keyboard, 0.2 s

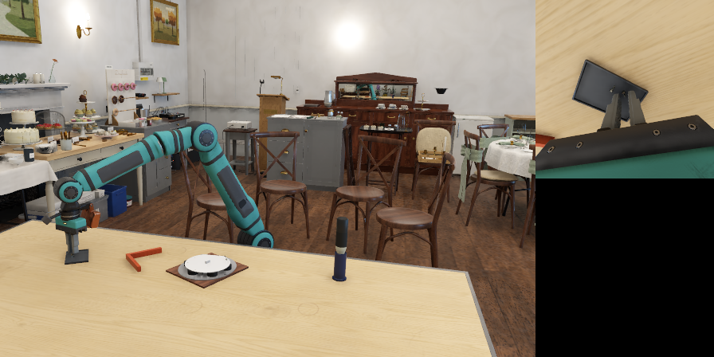R -700 647 1583, 0 100 0, -88 1 48, 14. Base. Camera 671, 0 23 97, 100 -2 0

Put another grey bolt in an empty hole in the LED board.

> a1 f3 s1 x2
